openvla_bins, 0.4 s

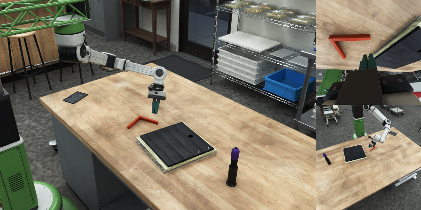R -18 38 1937, -14 99 4, 95 15 -26, 6. Base. Camera 1077, -1 -87 -49

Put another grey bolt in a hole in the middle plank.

169 160 72 128 100 113 0 128 128 128
